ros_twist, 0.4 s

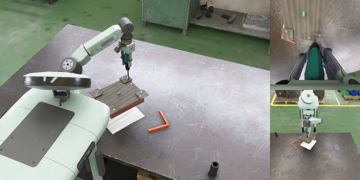R 752 -10 326, 0 -1 -100, 42 91 -1, 27. Base. Camera -530 -610 1448, 67 29 -69, 39 -92 -1

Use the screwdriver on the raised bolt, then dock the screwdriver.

twist: {linear: {x: 0.000, y: 0.000, z: 0.000}, angular: {x: 0.00, y: 0.00, z: 0.00}}
gripper: {position: 0.000}
cmd_vel: {linear: {x: 0.000, y: 0.000}, angular: {z: 0.000}}
